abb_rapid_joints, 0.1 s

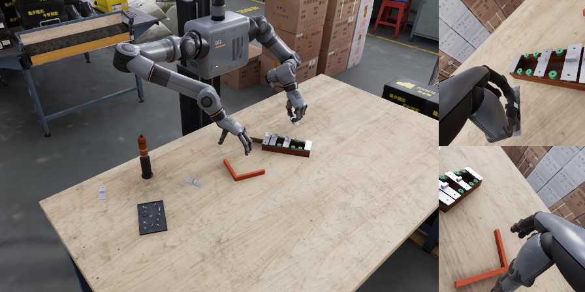R joints 17 101 -34 132 73 -34 21, 496 -288 134, 0 0 -100, 87 50 0, 96, tips 17 -13 122, 29 106 123, 6 107 125, -18 107 121. L joints 16 45 -46 133 12 -83 56, 467 105 77, 0 1 -100, -99 14 0, 0, tips 18 -36 107, 25 -55 108, 6 -45 65, -13 -42 58. Torso joints 603. Base. Camera 1363 -1083 991, -62 51 -59, 64 77 -1
T_ROB_R: MoveAbsJ [17.3,101.0,-34.2,131.8,73.3,-34.1,21.5], vmax, fine, tool0;
T_ROB_R: g_MoveTo 96.0;
T_ROB_R: Set_thumb [16.9,-12.7,122.0];
T_ROB_R: Set_index [29.1,106.0,123.5];
T_ROB_R: Set_middle [5.6,106.9,124.6];
T_ROB_R: Set_ring [-18.0,106.9,121.1];
T_ROB_L: MoveAbsJ [15.5,44.9,-45.8,133.3,12.0,-83.2,55.9], vmax, fine, tool0;
T_ROB_L: g_MoveTo 0.0;
T_ROB_L: Set_thumb [17.9,-35.7,107.3];
T_ROB_L: Set_index [24.6,-54.7,108.5];
T_ROB_L: Set_middle [5.6,-44.9,64.9];
T_ROB_L: Set_ring [-13.4,-41.9,58.0];
Set_torso [603.0];
Set_base [0.0,0.0,0.0];

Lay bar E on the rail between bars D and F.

T_ROB_R: MoveAbsJ [17.3,101.0,-34.2,131.7,73.4,-34.1,21.4], vmax, fine, tool0;
T_ROB_R: Set_thumb [16.8,-12.6,122.0];
T_ROB_R: Set_index [29.1,105.9,123.5];
T_ROB_R: Set_ring [-18.0,106.8,121.1];
T_ROB_L: MoveAbsJ [22.5,41.1,-48.2,128.1,17.8,-79.3,48.6], vmax, fine, tool0;
T_ROB_L: Set_thumb [19.1,-38.8,106.1];
T_ROB_L: Set_index [24.7,-51.1,106.1];
T_ROB_L: Set_middle [5.6,-45.0,64.8];
T_ROB_L: Set_ring [-13.3,-41.6,58.2];
